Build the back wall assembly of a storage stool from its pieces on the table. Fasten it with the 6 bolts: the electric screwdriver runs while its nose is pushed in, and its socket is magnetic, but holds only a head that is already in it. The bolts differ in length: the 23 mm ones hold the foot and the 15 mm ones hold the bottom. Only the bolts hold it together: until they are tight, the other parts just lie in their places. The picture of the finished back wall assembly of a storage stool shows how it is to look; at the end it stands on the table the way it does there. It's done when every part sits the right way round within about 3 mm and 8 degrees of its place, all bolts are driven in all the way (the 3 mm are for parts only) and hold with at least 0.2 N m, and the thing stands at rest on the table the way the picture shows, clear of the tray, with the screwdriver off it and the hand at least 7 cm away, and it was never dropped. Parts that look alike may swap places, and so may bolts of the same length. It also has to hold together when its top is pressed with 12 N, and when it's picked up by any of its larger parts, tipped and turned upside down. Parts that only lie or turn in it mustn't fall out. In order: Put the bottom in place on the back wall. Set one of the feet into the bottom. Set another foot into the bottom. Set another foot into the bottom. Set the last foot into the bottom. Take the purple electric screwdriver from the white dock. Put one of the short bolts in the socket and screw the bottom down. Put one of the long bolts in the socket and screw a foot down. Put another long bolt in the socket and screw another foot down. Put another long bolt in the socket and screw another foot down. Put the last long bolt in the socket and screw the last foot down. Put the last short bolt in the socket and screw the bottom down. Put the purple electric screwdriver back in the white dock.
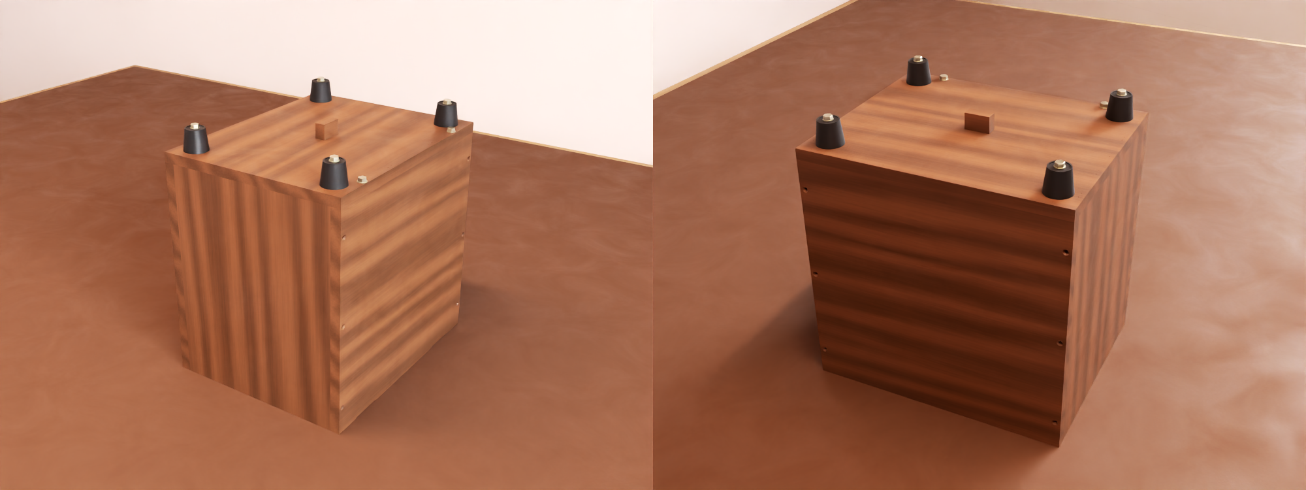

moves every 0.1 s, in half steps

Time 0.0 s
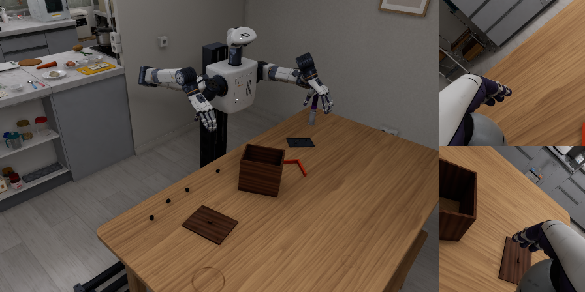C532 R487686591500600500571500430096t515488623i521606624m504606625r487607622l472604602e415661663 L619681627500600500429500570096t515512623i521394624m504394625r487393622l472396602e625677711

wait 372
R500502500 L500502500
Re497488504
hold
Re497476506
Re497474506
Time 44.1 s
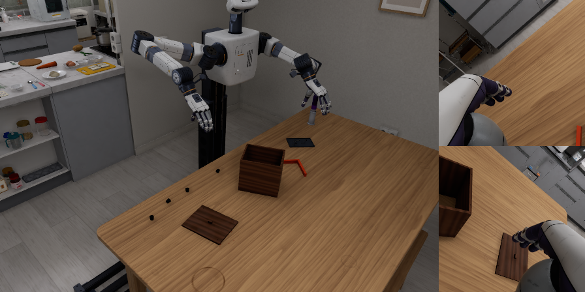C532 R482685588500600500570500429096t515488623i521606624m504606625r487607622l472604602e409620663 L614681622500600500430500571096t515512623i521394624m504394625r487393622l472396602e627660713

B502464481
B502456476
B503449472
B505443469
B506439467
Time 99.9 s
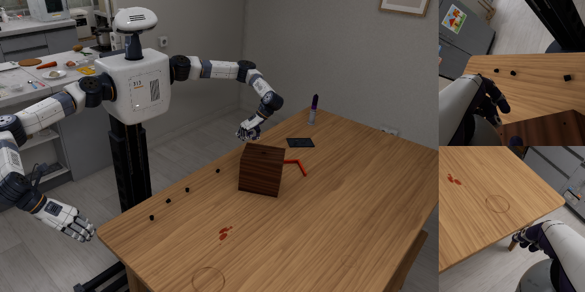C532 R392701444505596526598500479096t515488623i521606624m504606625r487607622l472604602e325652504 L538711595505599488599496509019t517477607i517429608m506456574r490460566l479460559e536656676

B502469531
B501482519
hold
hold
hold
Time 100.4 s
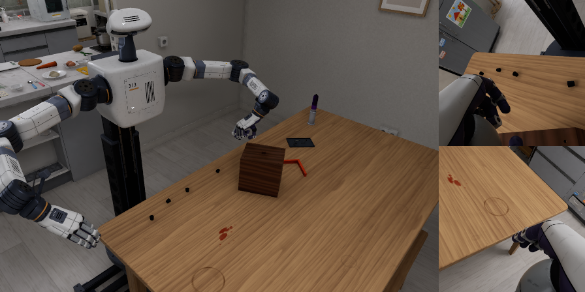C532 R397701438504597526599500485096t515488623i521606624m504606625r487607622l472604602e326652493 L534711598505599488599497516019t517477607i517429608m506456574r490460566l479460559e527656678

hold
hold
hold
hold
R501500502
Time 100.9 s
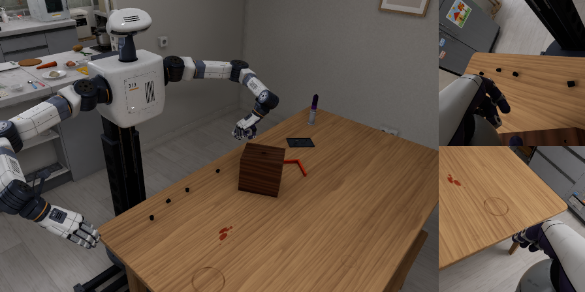C532 R397701437504597526599500485096t515488623i521606624m504606625r487607622l472604602e326652493 L534711598505599488599497516019t517477607i517429608m506456574r490460566l479460559e527656678

hold
hold
hold
hold
hold
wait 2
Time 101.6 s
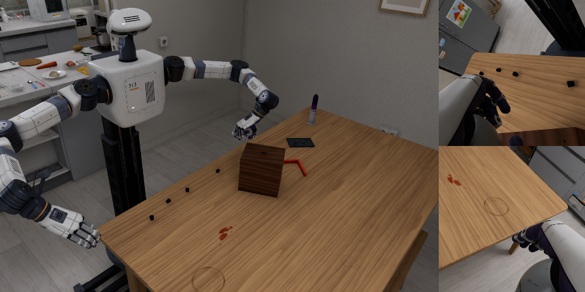C532 R397701438504597526599500485096t515488623i521606624m504606625r487607622l472604602e326652493 L534711598505599488599497516019t517477607i517429608m506456574r490460566l479460559e527656678

hold
Rm500499500
Ri498500500m500485500r500492501l500499501
Ri496500500m500453485r500462496l502480507
Ri495500500m501446465r502438471l505448498
Rm502460454r502448450l507438471
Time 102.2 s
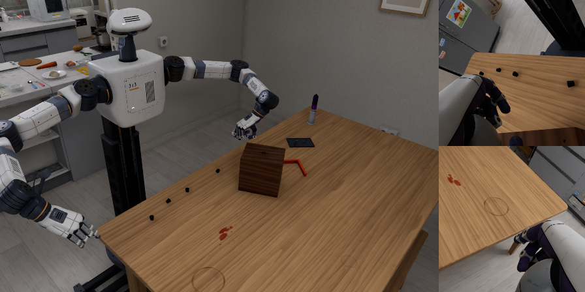C532 R397701438504597526599500485076t515488623i517605624m505553600r488551604l475563606e326652493 L534711598505599488599497516019t517477607i517429608m506456574r490460566l479460559e527656678

Ri498500500m502484466r503476452l505461452
Rl502488465
Rm501499495l500501484
Rr500500498
Rm500500499l500501497
hold
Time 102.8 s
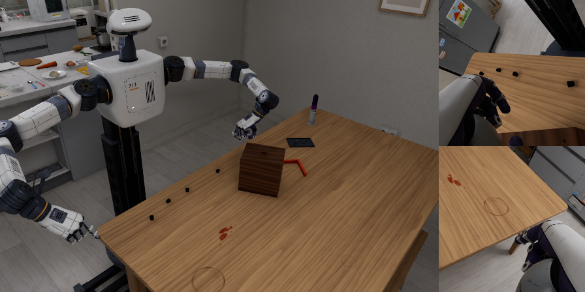C532 R397701438504597526599500485072t515488623i515606624m506544574r490540566l478539560e326652493 L534711598505599488599497516019t517477607i517429608m506456574r490460566l479460559e527656678

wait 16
Rt500501500i500499500
R505502504501498502500t500512502i500489502
R510504511500498504500t500512501i500487501
R524508524501494511500t500514501i500485501
R536514538502490517500t500511500i500488500
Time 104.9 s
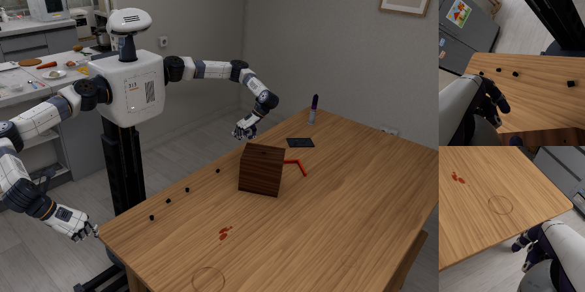C532 R400702441498596526599505488049t515503625i515589625m506544574r490540566l478539560e327652493 L534711598505599488599497516019t517477607i517429608m506456574r490460566l479460559e527656678

R551520555503486523500t500512500i500488500
R559524566503484528500t500512500i500489500
R566526578502482530500t500511500i500488500
R566528583500482530500t500509500i500495500
R563532587498482526500t500507500i500495500
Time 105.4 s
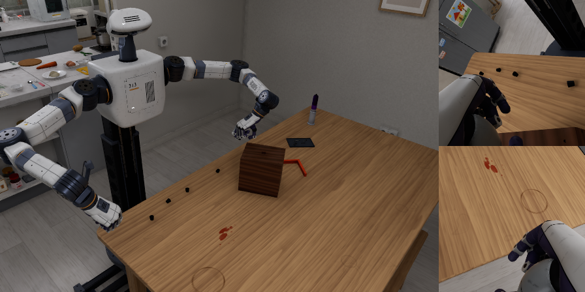C532 R414708459472593525596528502024t515519625i515574626m506544574r490540566l478539560e336656489 L534711598505599488599497516019t517477607i517429608m506456574r490460566l479460559e527656678

R558540589496482522500t500502499i500494499r500500499l501500499e542514485
R555548588495482516500t501512497i502483496m500500497r500500497l501500498
R553554588493484513500t502521494i503477493l501500497
R551556589492484511500t501517496i502485496m500500497r500500497
R549554589491484509500t499491503i498514504m500500502r500500502l500500502
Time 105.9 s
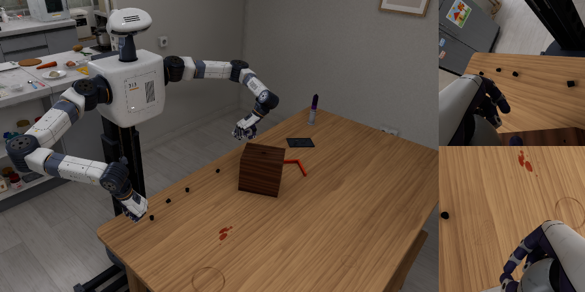C532 R427720480457589515590542514000t517538620i518552620m506544571r490540563l479539557e346661486 L534711598505599488599497516019t517477607i517429608m506456574r490460566l479460559e527656678

R550550591491484505500t498485504r500500502l500500502
R549546594492486502500t499487503
R550540596492486497500r500500501e546526497
R549534598491486496500
R550528600492488493500
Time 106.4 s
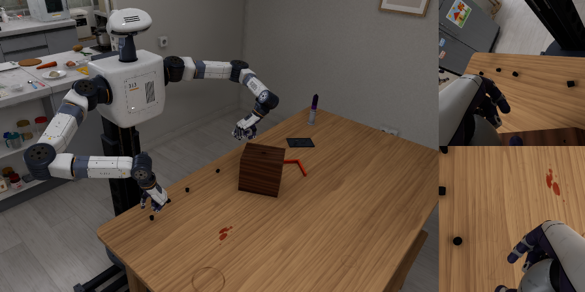C532 R439731503456590502588543521019t515523624i515571626m506544574r490540566l479539559e358668485 L534711598505599488599497516019t517477607i517429608m506456574r490460566l479460559e527656678

R548522601493488490500
R546518600494490488500
R545512603494490485500
R543514604496492484500
R543518604498492483500e553536515
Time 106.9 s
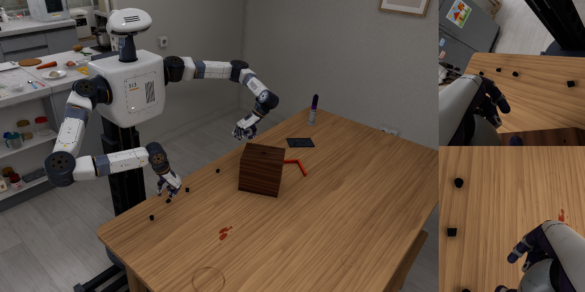C532 R451735529466594494590534527020t515523624i515571626m506544574r490540566l479539559e370677487 L534711598505599488599497516019t517477607i517429608m506456574r490460566l479460559e527656678

R541524600500494482500
R540530599501494479500
R537532596502496478500
R535532597504496478500
R532528596506498477500
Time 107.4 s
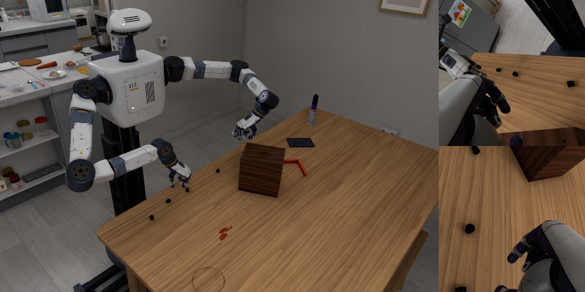C532 R461743553483598495593518531020t515523624i515571626m506544574r490540566l479539559e382689494 L534711598505599488599497516019t517477607i517429608m506456574r490460566l479460559e527656678

R529522595508500476500
R525522586506500477500
R519528571506500481500
R513536552504500487500
R509536529503500492500
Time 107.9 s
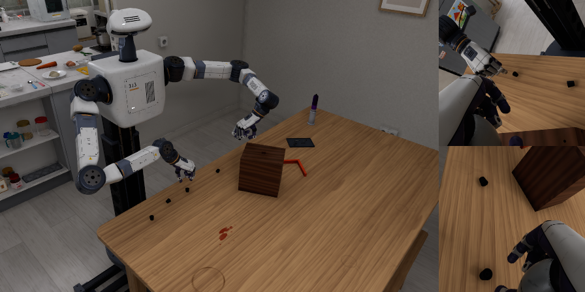C532 R466749570497600499595503531020t515523624i515571626m506544574r490540566l479539559e385702504 L534711598505599488599497516019t517477607i517429608m506456574r490460566l479460559e527656678

R503532514502500495500
R500522504e496504505
R500514500
hold
R499502498
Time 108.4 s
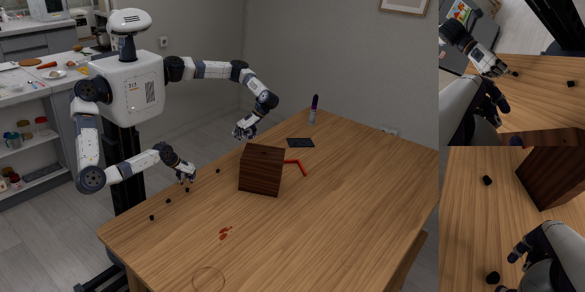C532 R467754572500600500595500531020t515523624i515571626m506544574r490540566l479539559e384703506 L534711598505599488599497516019t517477607i517429608m506456574r490460566l479460559e527656678

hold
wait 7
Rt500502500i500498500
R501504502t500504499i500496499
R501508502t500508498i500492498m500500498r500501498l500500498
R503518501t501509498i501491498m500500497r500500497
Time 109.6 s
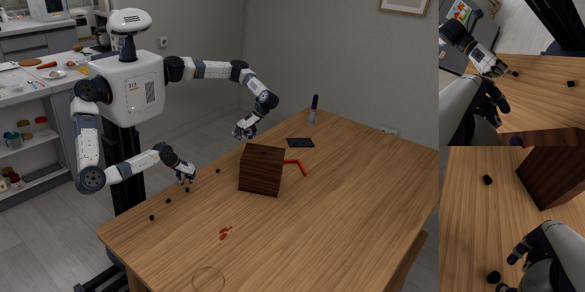C532 R467754572500600500595500531013t515527624i516566625m507544573r490540565l479539559e384704506 L534711598505599488599497516019t517477607i517429608m506456574r490460566l479460559e527656678

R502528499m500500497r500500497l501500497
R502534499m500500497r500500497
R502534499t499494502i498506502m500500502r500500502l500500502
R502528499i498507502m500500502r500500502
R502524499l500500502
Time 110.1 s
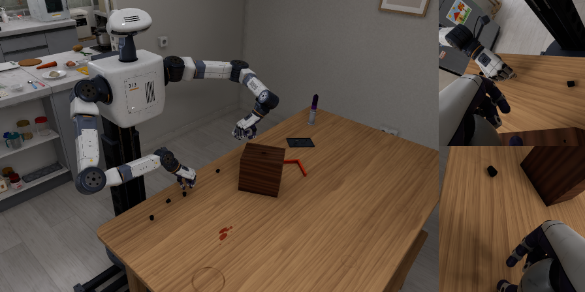C532 R467762572500600500595500531011t515528624i515566625m507544572r490540564l479539558e383706508 L534711598505599488599497516019t517477607i517429608m506456574r490460566l479460559e527656678

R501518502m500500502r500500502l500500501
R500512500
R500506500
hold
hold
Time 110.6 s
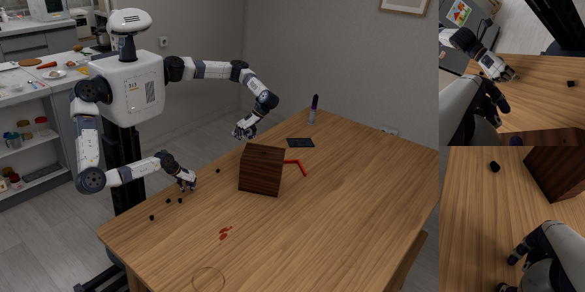C532 R468765572500600500595500531014t515526624i515567626m507544574r490540566l479539559e383707509 L534711598505599488599497516019t517477607i517429608m506456574r490460566l479460559e527656678

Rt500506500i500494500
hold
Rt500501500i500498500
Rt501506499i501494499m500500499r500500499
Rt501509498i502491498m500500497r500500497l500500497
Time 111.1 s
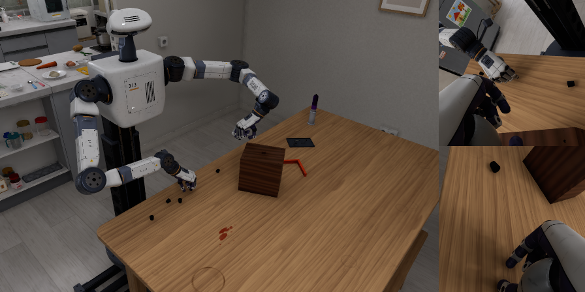C532 R468764572500600500595500531007t515531624i515562626m507544574r490540566l479539559e383707509 L534711598505599488599497516019t517477607i517429608m506456574r490460566l479460559e527656678

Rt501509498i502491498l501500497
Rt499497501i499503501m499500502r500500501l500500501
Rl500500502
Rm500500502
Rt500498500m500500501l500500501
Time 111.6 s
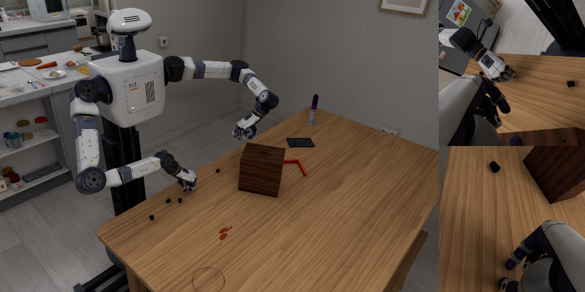C532 R468764572500600500595500531004t515532624i515560626m506544574r490540566l479539559e383707509 L534711598505599488599497516019t517477607i517429608m506456574r490460566l479460559e527656678

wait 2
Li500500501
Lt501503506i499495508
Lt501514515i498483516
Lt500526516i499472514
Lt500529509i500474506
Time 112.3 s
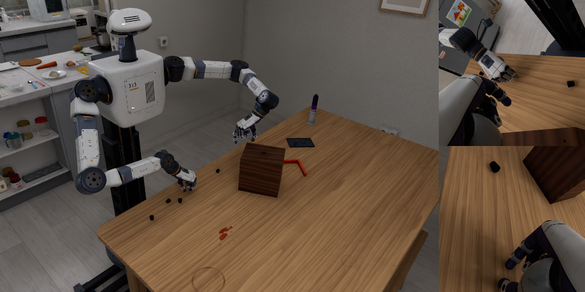C532 R468764572500600500595500531005t515532624i515560626m506544575r490540566l478539560e383707509 L534711598505599488599497516043t518491622i515410624m506456574r490460566l479460559e527656678

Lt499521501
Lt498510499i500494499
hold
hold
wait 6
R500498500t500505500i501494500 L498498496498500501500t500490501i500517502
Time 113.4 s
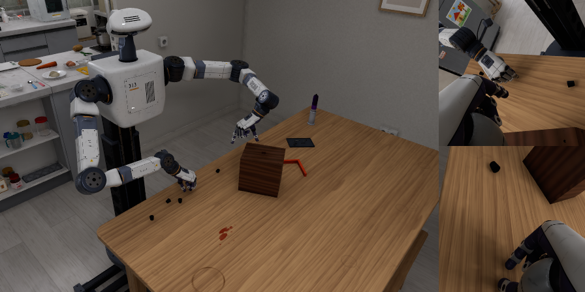C532 R468764572500600500595500531004t515532624i515560626m506544575r490540566l478539560e383707509 L534711598505599488599497516071t515512623i515395624m506456574r490460566l479460559e527656678

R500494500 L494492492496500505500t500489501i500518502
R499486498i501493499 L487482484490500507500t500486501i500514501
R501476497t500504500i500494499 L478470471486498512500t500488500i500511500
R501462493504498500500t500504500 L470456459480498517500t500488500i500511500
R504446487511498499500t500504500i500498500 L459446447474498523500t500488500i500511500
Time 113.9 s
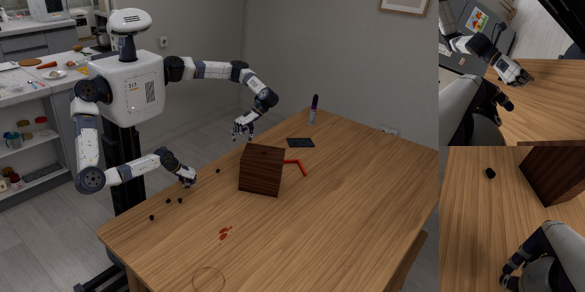C532 R468760571500600501595500532000t515539624i517552626m506544575r490540566l478539560e383705508 L529705592498598479598506516040t515492624i515419626m506456574r490460566l479460559e527656677

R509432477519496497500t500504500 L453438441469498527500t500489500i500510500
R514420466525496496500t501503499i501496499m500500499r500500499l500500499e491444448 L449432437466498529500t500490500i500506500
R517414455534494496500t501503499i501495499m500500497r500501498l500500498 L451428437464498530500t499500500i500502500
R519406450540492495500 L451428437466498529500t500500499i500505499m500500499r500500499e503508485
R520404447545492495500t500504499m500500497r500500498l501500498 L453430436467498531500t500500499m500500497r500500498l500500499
